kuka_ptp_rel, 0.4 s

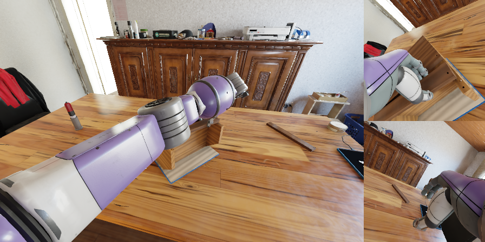R joints 43 94 -23 121 35 -27 68, 539 -350 302, 51 13 -85, 86 0 52, 59, tips 15 9 124, 24 83 126, 6 84 125, -10 40 66. L joints 109 4 -70 29 31 -93 77, 700 195 211, -11 7 -99, -52 -85 0, 27, tips 15 -24 124, 24 -65 125, 6 -66 125, -10 -43 55. Torso joints 428. Base. Head 27 33. Camera 167 41 570, 74 38 -55, 46 -89 0

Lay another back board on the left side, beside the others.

R: PTP_REL {A1 -0.02, A2 -0.05, A3 0.05, A4 -0.02, A5 0.06, A6 -0.03, A7 -0.09}
L: PTP_REL {A1 -0.32, A2 -0.10, A3 -0.02, A4 -0.37, A5 -0.12, A6 0.49, A7 0.06}
L: GRIP(11.7)
L: SET_thumb({thumb_x 0.9, thumb_y 0.1, thumb_z -0.8})
L: SET_index({index_x -0.6, index_y 0.9, index_z -1.4})
